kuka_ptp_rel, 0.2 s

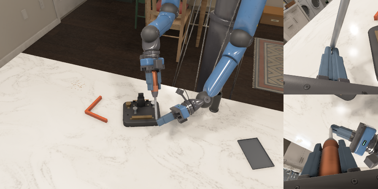R joints -29 9 94 17 -70 -59, 514 93 985, 34 50 -80, -94 14 -31, 32. L joints 7 -2 60 123 -30 9, 555 177 862, 92 -31 -24, -39 -70 -60, 2. Torso joints 816. Base. Camera 1082 658 1674, -49 -55 -68, -75 66 0

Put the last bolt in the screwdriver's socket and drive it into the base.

R: GRIP(0.0)
L: PTP_REL {A1 -0.10, A2 -0.05, A3 0.11, A4 -0.04, A5 0.27, A6 0.09}
L: GRIP(16.7)
